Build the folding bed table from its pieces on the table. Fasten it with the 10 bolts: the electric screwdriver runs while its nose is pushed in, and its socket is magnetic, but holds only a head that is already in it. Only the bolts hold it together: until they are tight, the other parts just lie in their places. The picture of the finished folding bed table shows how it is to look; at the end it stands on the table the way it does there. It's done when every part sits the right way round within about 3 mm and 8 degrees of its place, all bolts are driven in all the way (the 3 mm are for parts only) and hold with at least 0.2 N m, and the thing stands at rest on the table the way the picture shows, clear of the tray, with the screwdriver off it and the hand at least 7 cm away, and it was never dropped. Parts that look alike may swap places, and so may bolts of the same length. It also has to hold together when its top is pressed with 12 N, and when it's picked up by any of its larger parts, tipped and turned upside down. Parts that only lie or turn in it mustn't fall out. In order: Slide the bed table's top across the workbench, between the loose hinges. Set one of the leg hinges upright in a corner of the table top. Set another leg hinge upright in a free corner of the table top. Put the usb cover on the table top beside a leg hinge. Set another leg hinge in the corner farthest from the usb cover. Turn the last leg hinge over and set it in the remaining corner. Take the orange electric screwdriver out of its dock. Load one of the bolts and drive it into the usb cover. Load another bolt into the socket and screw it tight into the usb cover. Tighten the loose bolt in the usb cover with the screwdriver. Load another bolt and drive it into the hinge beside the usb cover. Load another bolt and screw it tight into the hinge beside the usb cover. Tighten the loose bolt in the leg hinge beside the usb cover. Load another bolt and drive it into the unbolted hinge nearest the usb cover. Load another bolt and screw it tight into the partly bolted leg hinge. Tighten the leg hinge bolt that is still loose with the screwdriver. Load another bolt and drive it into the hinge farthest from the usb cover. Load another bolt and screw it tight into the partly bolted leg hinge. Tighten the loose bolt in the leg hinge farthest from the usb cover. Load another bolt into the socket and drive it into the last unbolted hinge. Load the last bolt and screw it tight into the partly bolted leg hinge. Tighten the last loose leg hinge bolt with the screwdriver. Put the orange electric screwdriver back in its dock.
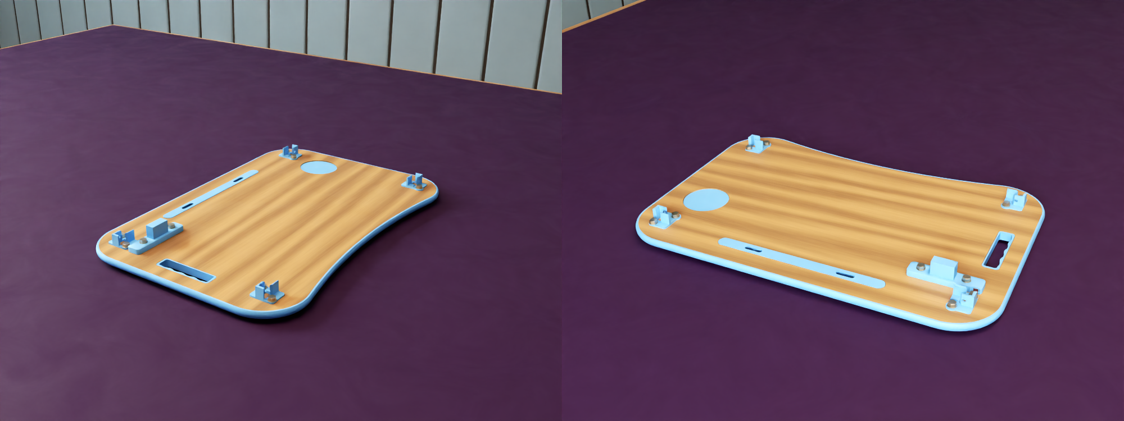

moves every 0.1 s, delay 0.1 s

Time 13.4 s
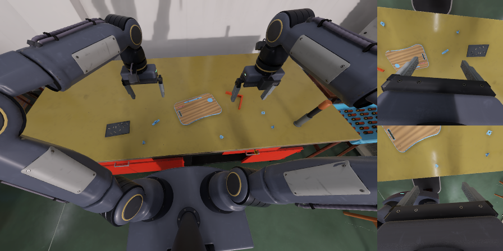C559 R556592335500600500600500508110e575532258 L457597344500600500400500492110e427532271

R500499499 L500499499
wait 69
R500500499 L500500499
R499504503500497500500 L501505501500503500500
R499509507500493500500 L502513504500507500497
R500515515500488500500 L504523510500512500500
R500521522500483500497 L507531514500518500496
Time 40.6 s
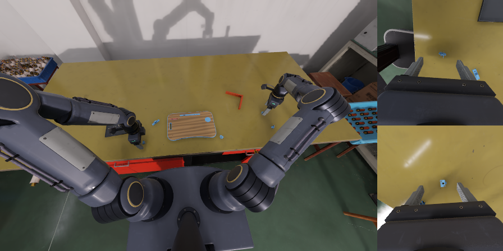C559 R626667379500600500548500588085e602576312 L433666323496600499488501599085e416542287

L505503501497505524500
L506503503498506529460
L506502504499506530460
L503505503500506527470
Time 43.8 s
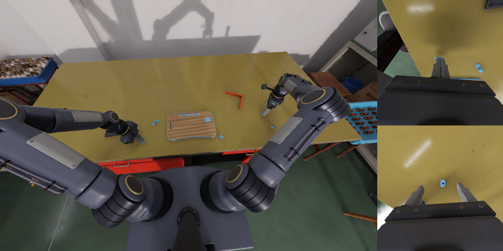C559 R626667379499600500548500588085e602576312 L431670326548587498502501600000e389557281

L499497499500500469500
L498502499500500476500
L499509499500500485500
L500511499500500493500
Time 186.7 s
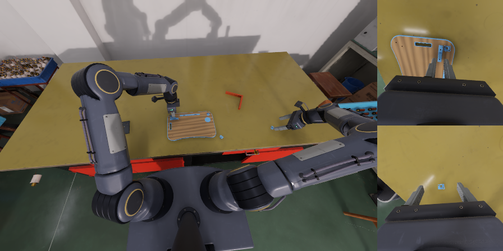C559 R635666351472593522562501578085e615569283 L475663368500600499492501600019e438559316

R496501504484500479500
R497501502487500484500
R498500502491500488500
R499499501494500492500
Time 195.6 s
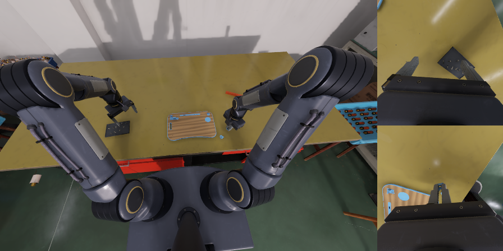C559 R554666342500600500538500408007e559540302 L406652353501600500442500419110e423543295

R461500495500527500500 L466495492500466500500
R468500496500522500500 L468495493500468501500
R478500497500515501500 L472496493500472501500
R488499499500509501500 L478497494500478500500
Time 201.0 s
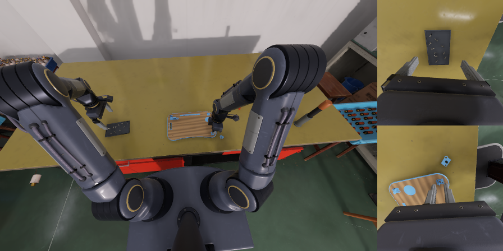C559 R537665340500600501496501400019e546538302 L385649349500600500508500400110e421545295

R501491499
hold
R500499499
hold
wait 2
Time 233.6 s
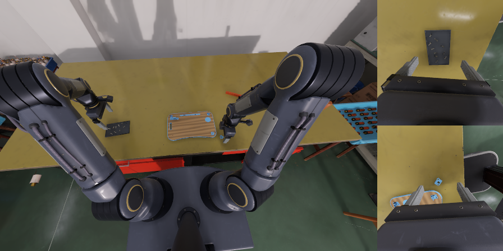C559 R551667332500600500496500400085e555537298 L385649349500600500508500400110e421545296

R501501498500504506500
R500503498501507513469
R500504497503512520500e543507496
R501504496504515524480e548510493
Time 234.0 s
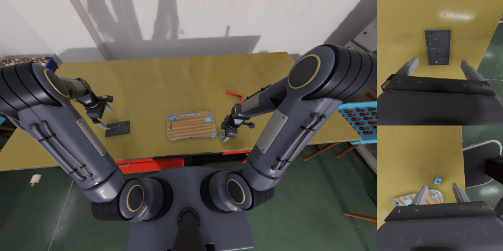C559 R551668332482598503484500401054e568539298 L385649349500600500508500400110e421545295

R501503497506515524500e549514491
R502503498507515524490e548517491
R503503498509515524500e546521492
R503503498510515525500e545525493
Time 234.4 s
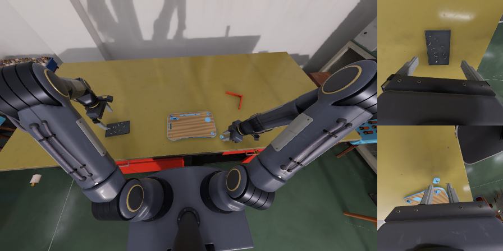C559 R552670331451585520462500408033e588546294 L385649349500600500508500400110e421545296

R504502499512516525500
R504501501514516523500
R504504502515516521500
R501507503513513517503
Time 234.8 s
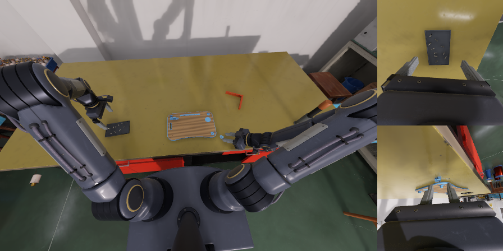C559 R553671331434558548441500419033e608562290 L385649349500600500508500400110e421545296

R497511505509509511500
R493513507505504505500
R493509506
R495504503500500500479
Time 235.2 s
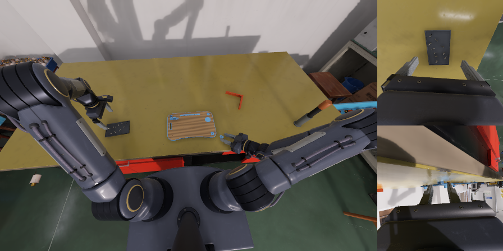C559 R551676334433545558435500424036e616576291 L385649349500600500508500400110e421545296

R497501500
hold
hold
hold
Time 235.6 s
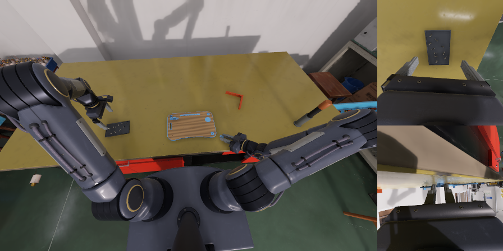C559 R550676334433546558435500424017e616576292 L385649349500600500508500400110e421545296

hold
hold
R500500499500500500496
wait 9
R500499499
R500496500
R500492500
R500488501499501498500
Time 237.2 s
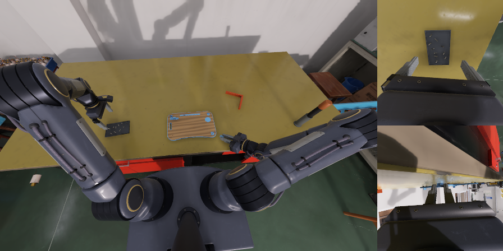C559 R550675335433546558435500424017e616574291 L385649349500600500508500400110e421545296

R502486502496501495500
R505491506490503489500
R507499509485504483500
R508503511480504479500
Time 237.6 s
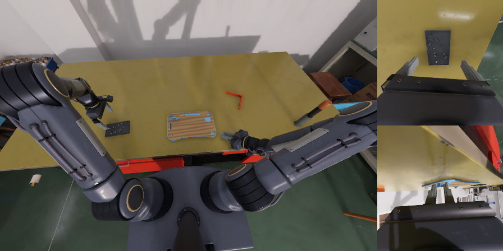C559 R552672337441560554432500426017e606560291 L385649349500600500508500400110e421545296

R510504510478505478500
R510502508483505482500
R508501505489503488500
R506501504491503491500
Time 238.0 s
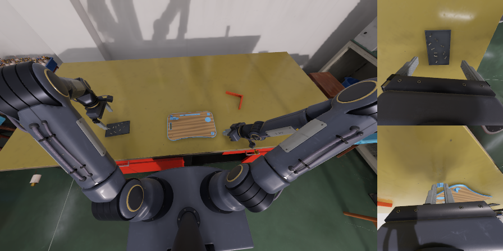C559 R556673341465586537428500431017e592550295 L385649349500600500508500400110e421545296

R504501504491503492500
R504501504490503491500
R504501504490502491500e444490522
R505500504489503490500e442495520
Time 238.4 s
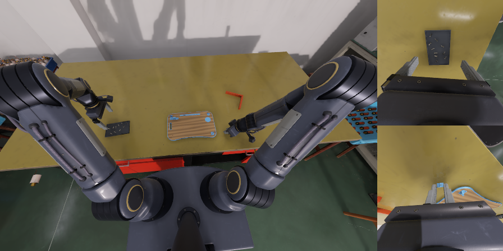C559 R558674343477594525425500434017e570544304 L385649349500600500508500400110e421545295

R506500504488503489500e439500520
R506500505487503488500e439506519
R508500507483504486500
R511499510478505483500
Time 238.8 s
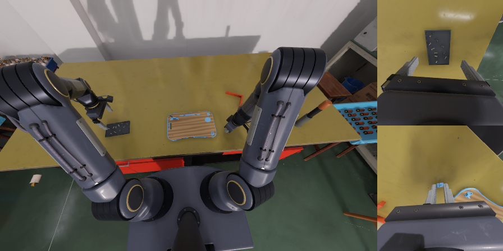C559 R561674345494600507422500437017e543546313 L385649349500600500508500400110e421545296

R511497511474506480500
R510497510474506480500
R510497509474506481500
R510497508473506482500
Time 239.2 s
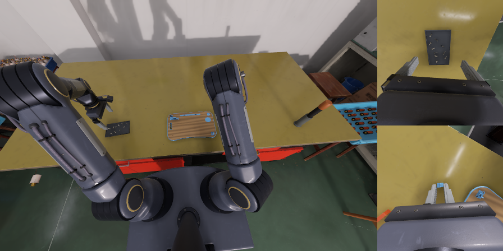C559 R566673350521593469417500444017e517568324 L385649349500600500508500400110e421545295

R509498508474505484500
R507499507477505486500
R505504504484504491500
R503510502491502496500
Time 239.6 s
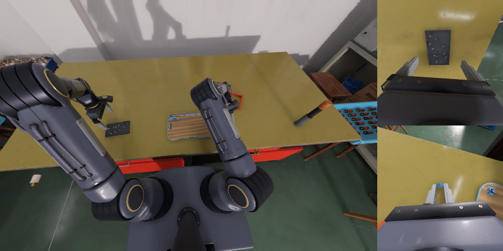C559 R569672354537568437413501450017e516590334 L385649348500600500508500400110e421545295

R502511500
R502509499
R501506498
R500504499
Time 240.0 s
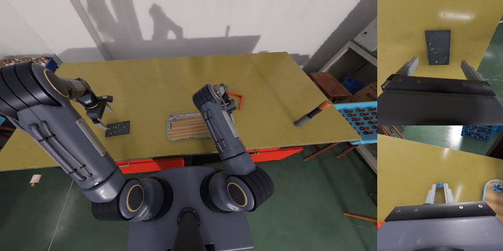C559 R570676354538564434413500451017e517594336 L385649348500600500508500400110e421545295

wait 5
R500500499500500500514
hold
hold
hold
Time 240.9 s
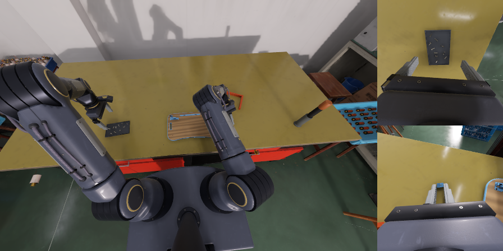C559 R569677354538564434413500451017e517595336 L385649348500600500508500400110e421545295

hold
hold
R501499499
R501498500
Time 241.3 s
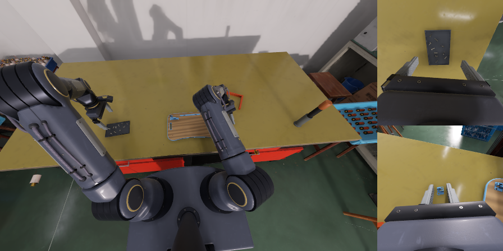C559 R569677354538564434413500451031e517595336 L385649348500600500508500400110e421545295

R500496501500500500510
R499492502
R498488503500500500521
R498483503501499501500
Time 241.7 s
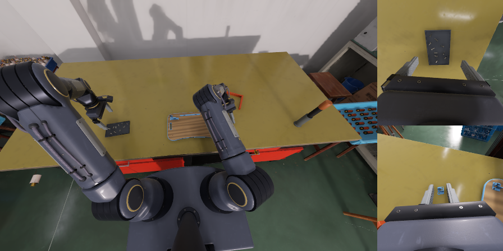C559 R569674355538564433413500451037e518593335 L385649348500600500508500400110e421545295

R499479503503498502527
R500481501506494504500
R502484499510490506512
R504491498513486509500
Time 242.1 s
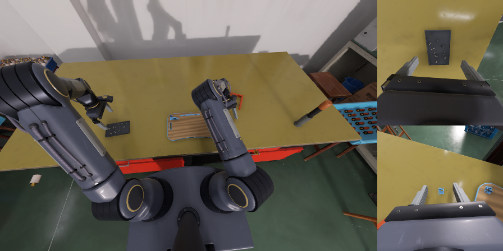C559 R569666356539572443418500443076e515582331 L385649348500600500508500400110e421545295

R505497497516482513509
R505501496517480516500
R504502495517479518500
R503502495515479519500
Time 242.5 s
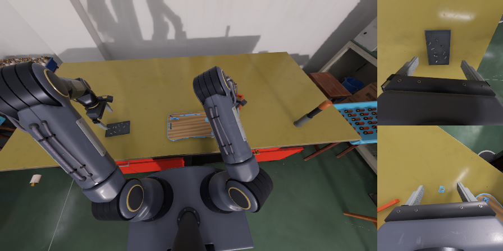C559 R571666355532591474438500422085e519561320 L385649348500600500508500400110e421545295

R503501495513480520500
R503501495511482520500
R501501495509484517500
R500500496506488513500
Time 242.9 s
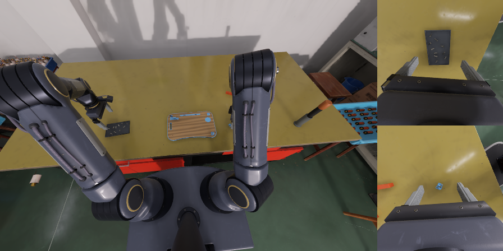C559 R571667353509600497462500407085e542547313 L385649349500600500508500400110e421545295

R500499497503492509500
R500500498501496505500
hold
hold
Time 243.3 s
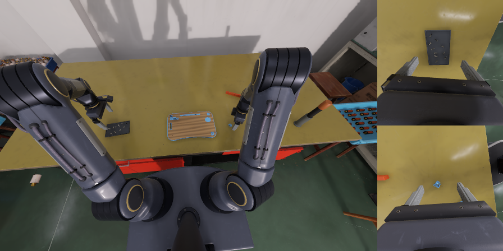C559 R571667353500600500469500405085e549545311 L385649349500600500508500400110e421545295

hold
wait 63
R500500500501497500471
R499502501501492500500
R499505502500485500461
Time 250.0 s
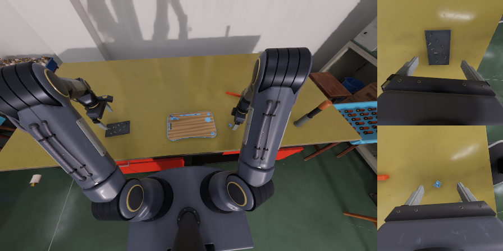C559 R571667353500600501472501404085e550545311 L385649349500600500508500400110e421545295

R498508503500476500500
R497510504500470500500
R497511504500468500500
R497513504500471500500
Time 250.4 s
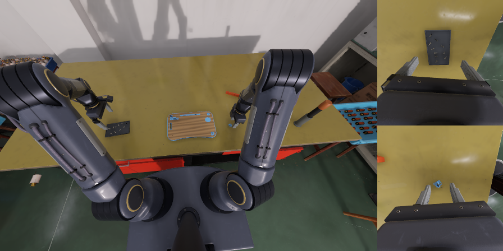C559 R569671355500600501510500400046e554548314 L385649349500600500508500400110e421545295

R497514503500479501500
R498513501500487501500
R500511499500494500500
R500507499500499500461
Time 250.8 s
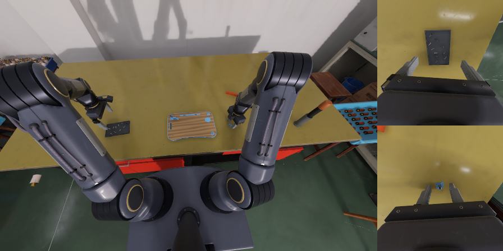C559 R568677356500600500537500407046e557551317 L385649349500600500508500400110e421545295

R500502499500500500500
hold
hold
hold
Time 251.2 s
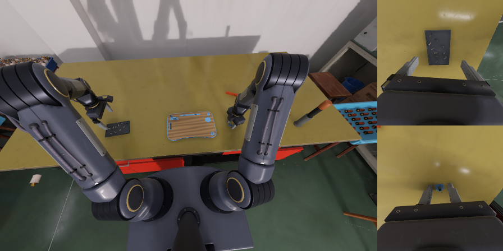C559 R569678356500600500538500407025e557552318 L385649349500600500508500400110e421545295

hold
R500500499
hold
R500500499500500500497
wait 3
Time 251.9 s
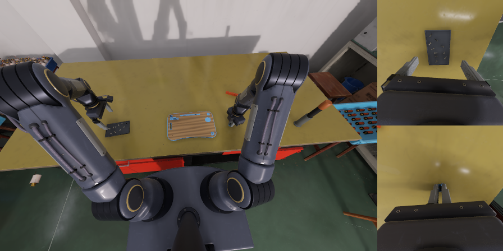C559 R569678356500600500538500407007e557552318 L385649349500600500508500400110e421545295

hold
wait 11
R500497500
R500493500
R500486500501500500500
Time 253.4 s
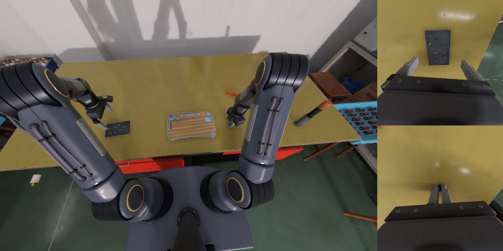C559 R568678356500600500538500407007e556551317 L385649349500600500508500400110e421545295

R498480499
R491478497500501500500
R483480496500503500500
R471486494500504500500
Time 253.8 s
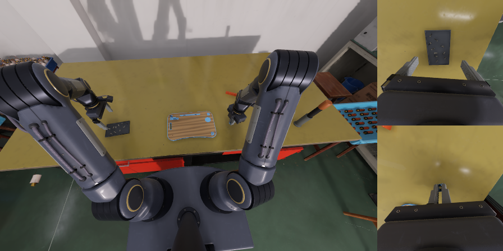C559 R566669356500600500537500407007e553545311 L385649349500600500508500400110e421545295

R461491492500505500500
R454495490500506500500
R449498489500507500500
R449499489500507500500
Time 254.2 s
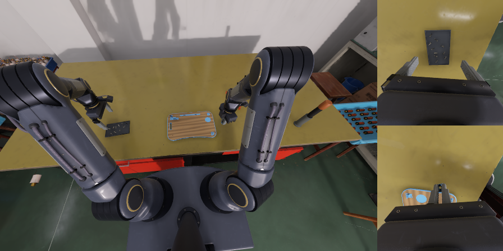C559 R547666352500600501528501404007e541542307 L385649349500600500508500400110e421545295

R449499488500506500500
R449500487500506501500
R448501486500507501500
R449502487500507500500
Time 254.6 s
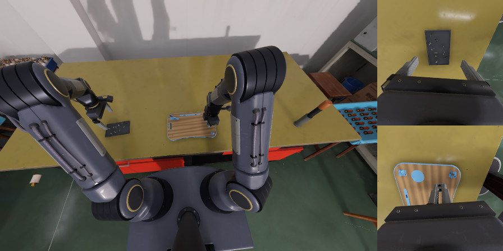C559 R525666347500600501518501402007e526542302 L385649349500600500508500400110e421545295

R450501487500506500500
R449500486500506501500
R449499486500507501500
R450500487500507500500
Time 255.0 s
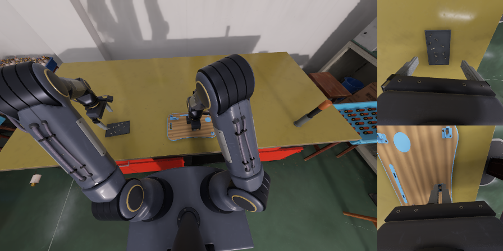C559 R502667342500600500508500400007e511544296 L385649349500600500508500400110e421545295

R450500488500507500500
R455500489500506501500
R460500490500505501500
R470500493
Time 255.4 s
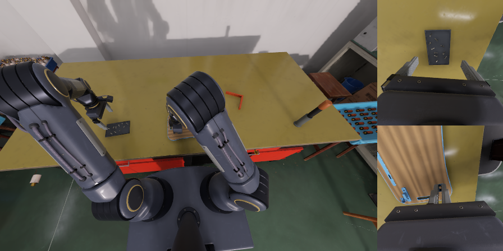C559 R481667337500600500498500400007e499549289 L385649349500600500508500400110e421545296

R482499496500502501500
R491499498
hold
hold
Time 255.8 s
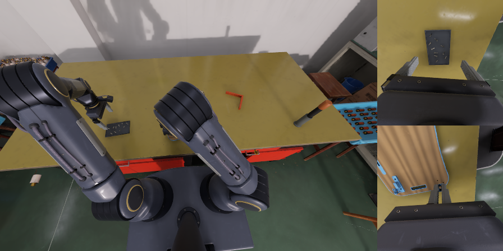C559 R473667335500600500496500400007e496550287 L385649349500600500508500400110e421545296

hold
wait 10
R501500499
R502505499
R502511498
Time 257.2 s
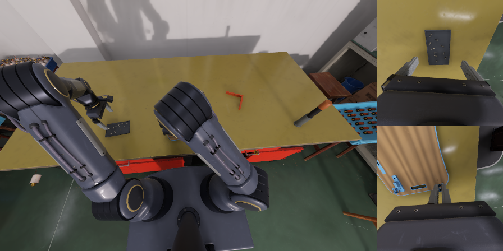C559 R473667335500600500496500400007e496551288 L385649349500600500508500400110e421545296

R502516498
R502517499
R502513500
R501507499
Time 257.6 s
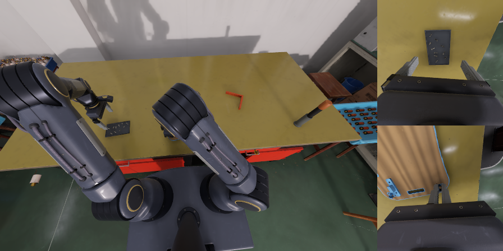C559 R474674335500600500496500400007e494554291 L385649349500600500508500400110e421545295

R501503499
hold
hold
hold
hold
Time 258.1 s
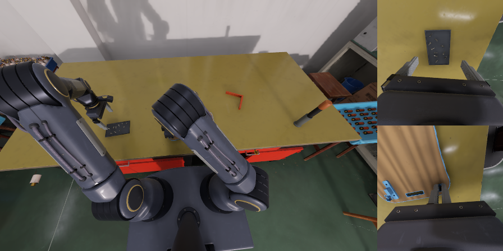C559 R474676335500600500496500400007e494555291 L385649349500600500508500400110e421545296

hold
R500500499
hold
R499500499
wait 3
R501500499
hold
hold
R502501499
hold
hold
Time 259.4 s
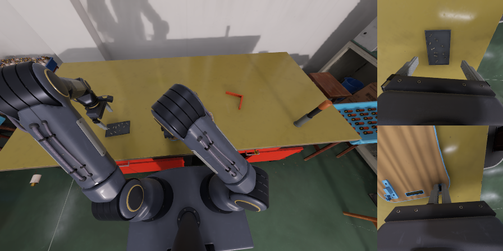C559 R474676335499600500496500400007e494555291 L385649349500600500508500400110e421545296

hold
hold
hold
R502501499500500499512
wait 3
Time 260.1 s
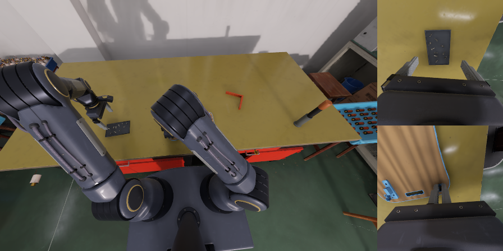C559 R474676335500600500496500400007e493555291 L385649349500600500508500400110e421545296

hold
hold
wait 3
R501497500
R501493500
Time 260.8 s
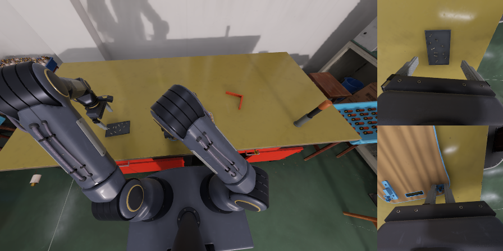C559 R474676335500600500496500400019e493555291 L385649349500600500508500400110e421545295

R501487499
R501483499
R501481499
R500481499
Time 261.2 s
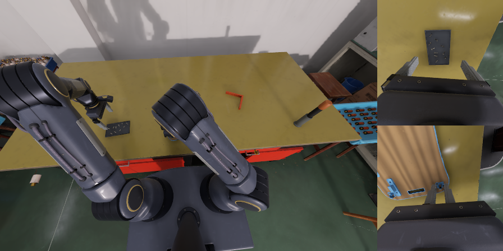C559 R474670335500600500496500400019e496551288 L385649349500600500508500400110e421545296

R501484499
R501488500
R501493500
hold
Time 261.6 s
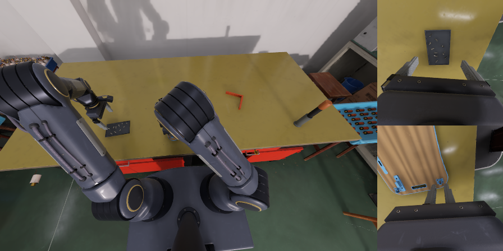C559 R474664335500600500496500400019e497549286 L385649349500600500508500400110e421545296

hold
hold
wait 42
B500499500
B500490500
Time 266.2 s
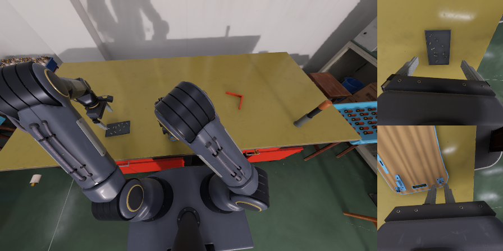C559 R474664335500600500496500400019e498549286 L386650349500600500508500400110e421545296

B500475500
B500463500
B500459500
B500465500
